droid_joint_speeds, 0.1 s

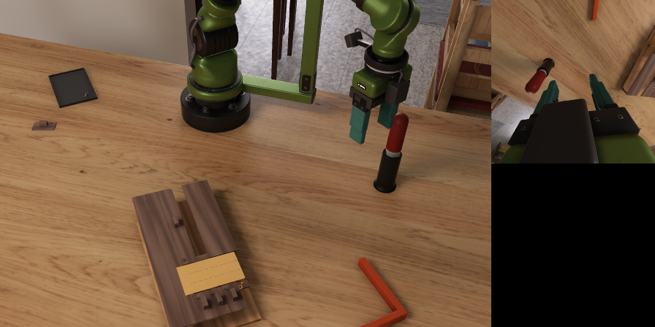R joints -47 22 16 84 -33 89 -18, 231 382 221, 1 0 -100, 82 -58 1, 62. Camera 1050 395 856, -70 -21 -68, -29 96 1

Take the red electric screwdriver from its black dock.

[-0.39, 0.03, 0.16, -0.10, -0.14, 0.13, 0.31, 0.34]
